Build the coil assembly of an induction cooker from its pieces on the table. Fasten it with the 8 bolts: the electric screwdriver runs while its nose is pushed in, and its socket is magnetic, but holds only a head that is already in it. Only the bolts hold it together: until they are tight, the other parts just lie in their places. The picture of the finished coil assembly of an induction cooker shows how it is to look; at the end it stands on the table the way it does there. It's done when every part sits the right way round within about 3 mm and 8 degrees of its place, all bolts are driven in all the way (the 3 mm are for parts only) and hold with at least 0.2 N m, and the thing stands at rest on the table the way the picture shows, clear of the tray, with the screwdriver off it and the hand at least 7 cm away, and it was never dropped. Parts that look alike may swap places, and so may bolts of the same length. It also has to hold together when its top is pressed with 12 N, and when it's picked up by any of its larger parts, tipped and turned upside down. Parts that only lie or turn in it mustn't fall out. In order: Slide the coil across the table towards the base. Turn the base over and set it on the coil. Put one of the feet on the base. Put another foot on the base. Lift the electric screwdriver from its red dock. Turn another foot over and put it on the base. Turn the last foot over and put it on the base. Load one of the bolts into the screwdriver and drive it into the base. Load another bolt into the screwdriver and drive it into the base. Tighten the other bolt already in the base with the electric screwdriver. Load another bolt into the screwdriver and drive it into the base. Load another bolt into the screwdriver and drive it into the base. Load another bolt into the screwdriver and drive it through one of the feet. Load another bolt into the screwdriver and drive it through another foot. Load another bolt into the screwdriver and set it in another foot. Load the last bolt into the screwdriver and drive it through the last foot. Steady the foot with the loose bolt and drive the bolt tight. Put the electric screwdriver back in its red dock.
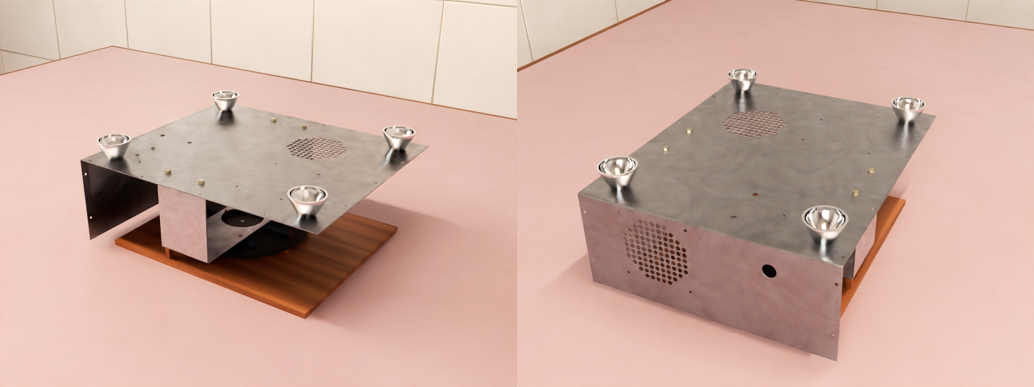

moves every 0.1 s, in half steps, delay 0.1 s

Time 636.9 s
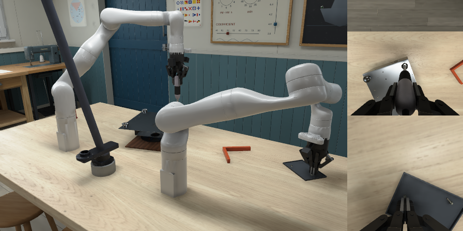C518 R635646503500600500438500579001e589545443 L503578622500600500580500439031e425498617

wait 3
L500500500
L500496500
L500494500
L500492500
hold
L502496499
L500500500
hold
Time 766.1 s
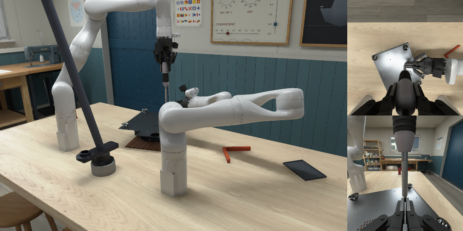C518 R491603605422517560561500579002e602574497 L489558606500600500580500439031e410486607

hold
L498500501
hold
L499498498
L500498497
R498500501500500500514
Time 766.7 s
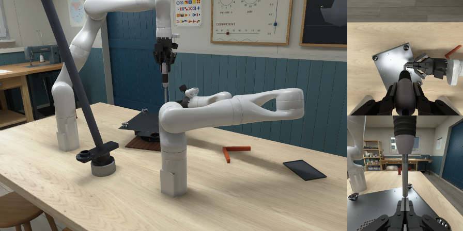C518 R491603605422517560561500579001e602573496 L488558606500600501580501440031e410486607

R498500501500500500506
R500500500 L500498500500500500500
L500498500
hold
hold
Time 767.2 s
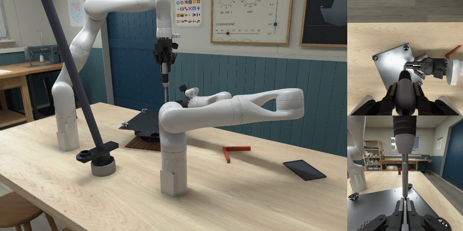C518 R491603605422517560561500579004e602574497 L489558605500600501580501440031e411486607

hold
hold
hold
hold
hold
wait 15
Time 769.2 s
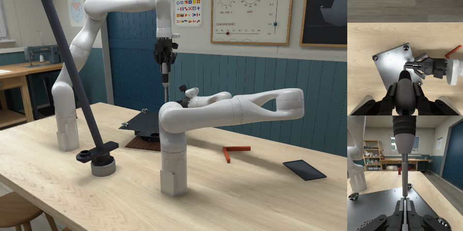C518 R491603605422517560561500579004e602574497 L489558606500600501580501440031e411486607

hold
hold
hold
hold
hold
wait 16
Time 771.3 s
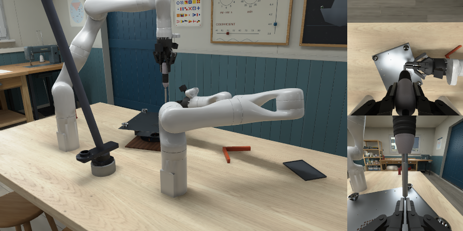C518 R491603605422517560561500579004e602574497 L489558606500600501580501440031e411486607

hold
hold
hold
hold
hold
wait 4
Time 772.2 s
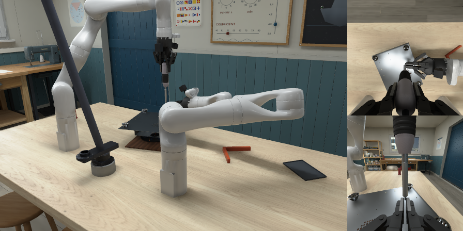C518 R491603605422517560561500579004e602574497 L489558606500600501580501440031e411486607

hold
hold
hold
hold
hold
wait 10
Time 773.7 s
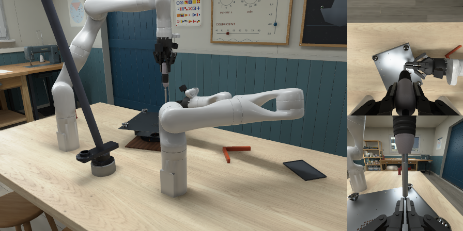C518 R491603605422517560561500579004e602574497 L489558606500600501580501440031e411486607

hold
hold
hold
hold
hold
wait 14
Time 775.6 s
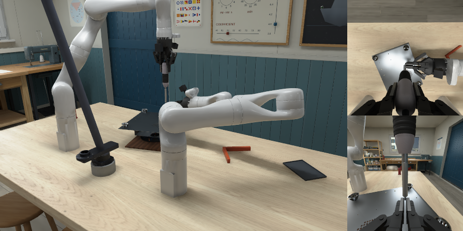C518 R491603605422517560561500579004e602574497 L489558606500600501580501440031e411486607

hold
hold
hold
hold
hold
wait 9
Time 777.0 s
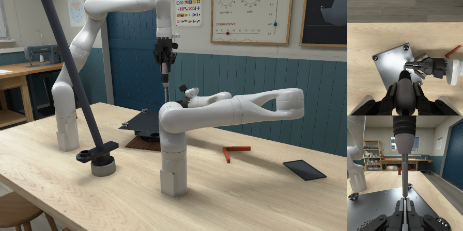C518 R491603605422517560561500579004e602574497 L489558606500600501580501440031e411486607

hold
hold
hold
hold
hold
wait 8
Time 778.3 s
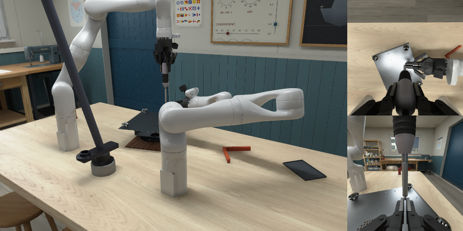C518 R491603605422517560561500579004e602574497 L489558606500600501580501440031e411486607

hold
hold
hold
hold
hold
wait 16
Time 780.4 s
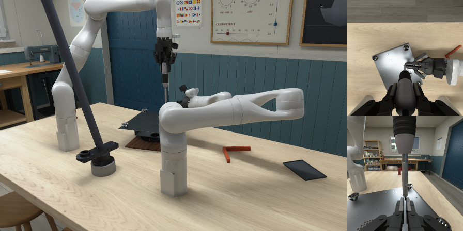C518 R491603605422517560561500579004e602574497 L489558606500600501580501440031e411486607

hold
hold
hold
hold
hold
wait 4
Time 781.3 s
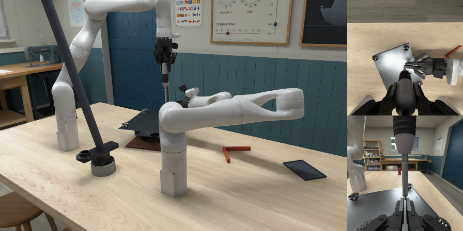C518 R491603605422517560561500579004e602574497 L489558606500600501580501440031e411486607

hold
hold
hold
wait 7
R500500500500500500508
hold
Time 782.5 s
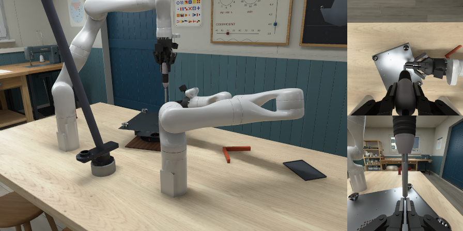C518 R491603605422517560561500579004e602574497 L489558606500600501580501440031e411486607

hold
hold
hold
hold
hold
L500482500
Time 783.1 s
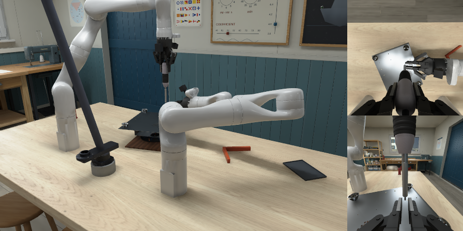C518 R491603605422517560561500579012e602574497 L489558606500600501580501440031e411486607

L500460500
R506498495 L496462498
R515494487 L487486492
R533488474499500498500 L474504484
R548484460496500495500 L459502478
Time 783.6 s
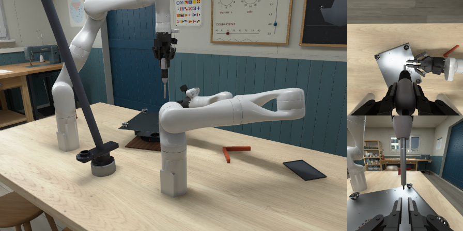C518 R493602603422517560561500580012e603571492 L487553604500600501580501440031e408485605

R560480447493500490500 L446502473
R561478431488500484500 L435504468
R564476421483500480500 L430506465
R566474417481498477500 L428506466
R567474419481498474500 L428506466
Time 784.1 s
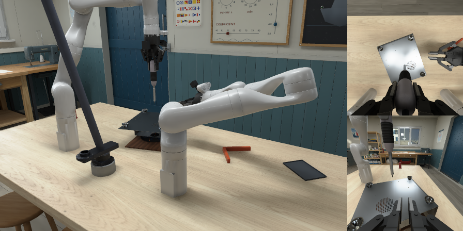C518 R510596585425533558561500579012e595540467 L471555596500600501580501440031e390477598

R567474419480498472500e412356430 L427506464
R566474417478498474500 L429506463
R567472419478498474500 L430506462
R561476424480498475500 L431506463
R555480433482498479500 L433508465
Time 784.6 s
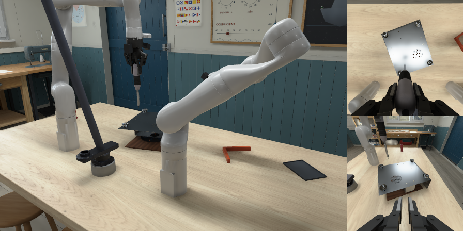C518 R529589562438562548561499579012e570509450 L450558585500600501580501439031e371474587

R541488448485498483500 L442514471
R527492466490498490500 L455518479
R513496483494498495500 L471520487
L485524493
R500500500 L495528496
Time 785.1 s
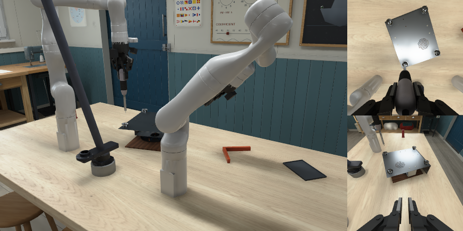C518 R536587553444571543561500579012e562502448 L439562580500600502580501440031e361474580

R500500500500500500500 L499528498
L498526501
L500522500
L500516500
L500510500
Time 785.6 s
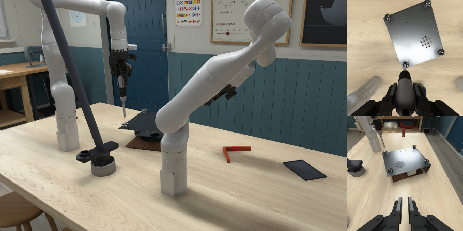C518 R536587553444571543561500579012e562502448 L439570580499600501580501440031e362473581

hold
hold
hold
hold
hold
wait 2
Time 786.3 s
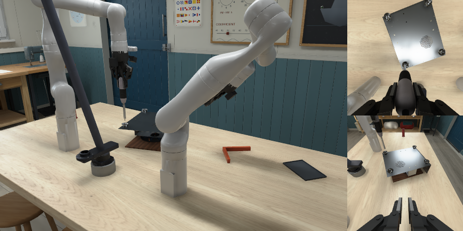C518 R536587553444571543561500579012e562502448 L439571580500600501580501440031e362473581

hold
hold
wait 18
L499502498
L500508497
L501516494
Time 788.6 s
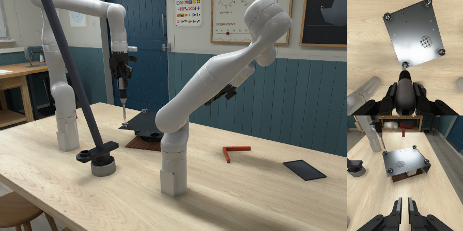C518 R536587553444571543561500579012e562502448 L439572580500600501580501440031e363473582

L501522494
L502520496
L500516497
L502512499
L500508500
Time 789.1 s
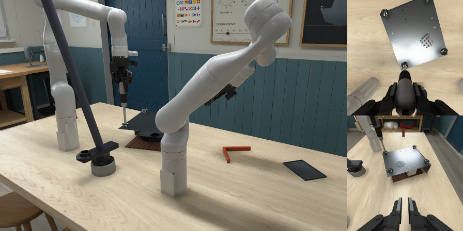C518 R536587553444571543561500579012e562502448 L439577579499600501580501440031e365473583

hold
L500500500
hold
L500500500
hold
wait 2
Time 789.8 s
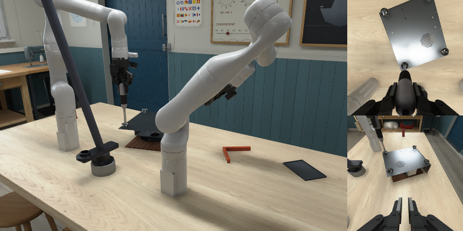C518 R536587553444571543561500579012e562502448 L439578579500600501580501440031e365473583

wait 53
L498500501
L500502500
L500504500
hold
L499502498
hold
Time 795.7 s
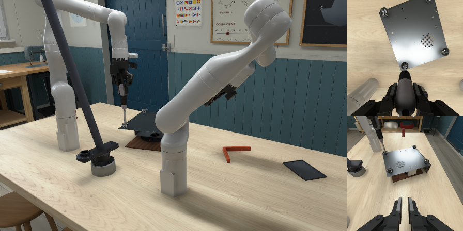C518 R536587553444571543561500579012e562502448 L439579579499600501580501440031e365473583

L500500500
hold
hold
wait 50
L498498501
hold
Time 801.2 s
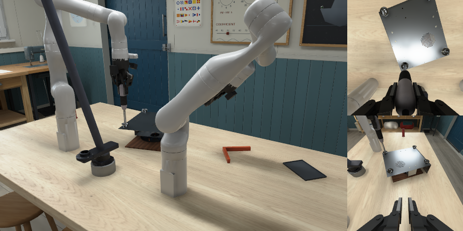C518 R536587553444571543561500579012e562502448 L439579579500600501580501439031e365473583

L497498502
hold
L498500501
hold
L501502502
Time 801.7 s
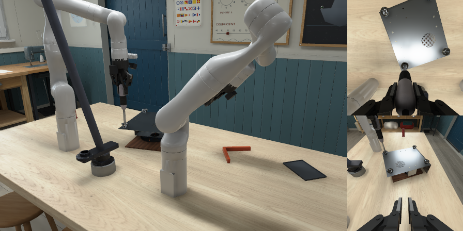C518 R536587553444571543561500579012e562502448 L439579579500600501580501440031e365473583

L500502503
L497500500
L498498497
L502498496
L503500498
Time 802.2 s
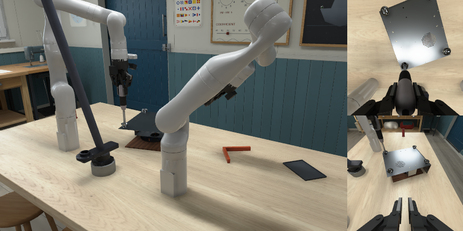C518 R536587553444571543561500579012e562502448 L439579579500600501580501440031e365473583

L506500501
L502500503
hold
L497498502
L494498499
